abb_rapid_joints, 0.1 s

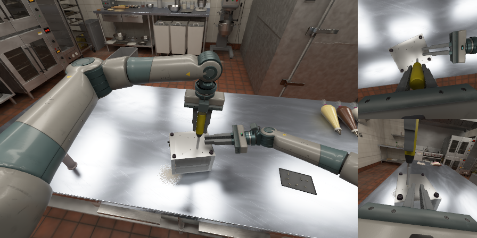R joints 61 42 -88 85 -21 42 -103, 608 -50 181, -1 97 -25, 100 0 -1, 15. L joints 89 16 -85 99 -91 94 83, 569 -7 297, 0 0 -100, 0 -100 0, 33. Torso joints 783. Camera 139 11 752, 71 11 -69, 15 -99 0
T_ROB_R: MoveAbsJ [60.5,42.2,-88.2,85.0,-21.0,42.4,-103.3], vmax, fine, tool0;
T_ROB_R: g_MoveTo 15.3;
T_ROB_L: MoveAbsJ [88.9,15.6,-85.3,99.0,-90.6,94.4,83.2], vmax, fine, tool0;
T_ROB_L: g_MoveTo 32.5;
Set_torso [782.6];

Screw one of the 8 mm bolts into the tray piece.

T_ROB_L: MoveAbsJ [88.7,15.7,-85.4,99.1,-90.8,94.3,83.3], vmax, fine, tool0;
T_ROB_L: g_MoveTo 22.5;
